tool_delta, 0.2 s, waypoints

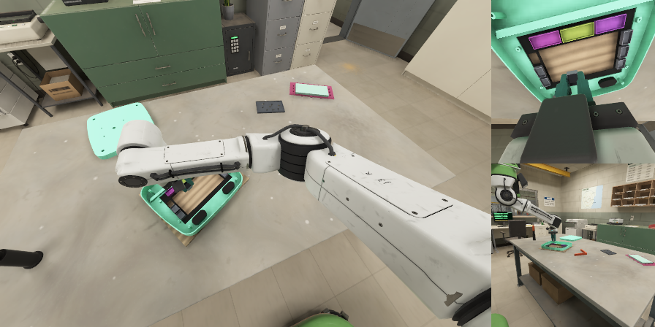R -196 497 250, 14 99 3, 64 -12 76, 19. Base. Head -20 56. Camera 1350, 0 83 56, 100 0 0

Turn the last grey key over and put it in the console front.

R500501500500500500490 B498534500
